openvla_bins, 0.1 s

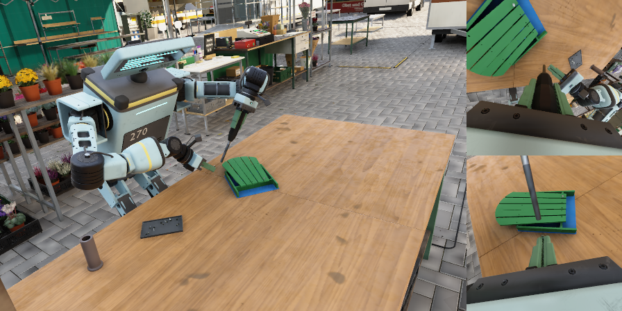R -88 52 1379, 71 40 59, 52 28 -81, 2. L 12 -119 1374, -38 92 14, -51 -8 -86, 33. Base. Camera 1484, -9 -91 -41

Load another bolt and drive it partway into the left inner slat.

132 127 131 130 129 128 0 128 128 128 128 128 128 0 128 128 128
